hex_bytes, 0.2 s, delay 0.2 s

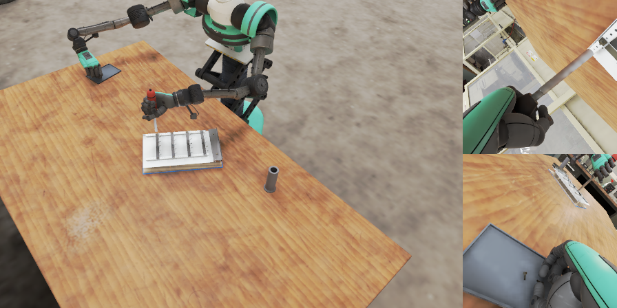R -606 1115 1501, 4 100 -9, 72 -9 -69, 2, tips 18 35 106, 18 59 108, 6 44 74, -10 40 66, -21 39 59. L -282 934 1025, -63 12 -77, 75 -16 -64, 0, tips 35 -64 103, 20 -38 67, 5 -36 67, -9 -33 63, -22 -31 61. Base. Camera 1115, 4 74 67, 100 -6 0

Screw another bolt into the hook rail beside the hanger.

8067FF811800800800FFF8008427FE80D7C5804800800800800800800800800800800800800800800800FFF800800800800800800800800800800800800800800800800800800
